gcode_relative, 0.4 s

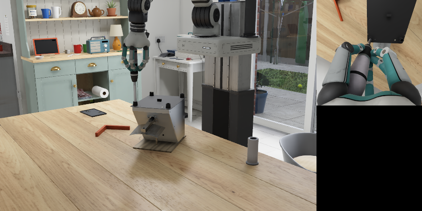R 577 175 347, 1 -14 -99, 31 94 -13, 17, tips 0 -32 149, 15 -3 145, 6 5 140, -5 9 141, -17 3 145. Base. Camera 1339 1481 571, -54 -81 -24, -83 56 -2

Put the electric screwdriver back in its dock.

G91 G1 X0.9 Y0.7 Z11.9 A0.0 B0.0 C0.0 S2.0
M100 (index) 1.1 -1.0 2.0
M100 (middle) 0.0 4.0 3.1
M100 (little) -1.0 -1.0 1.0
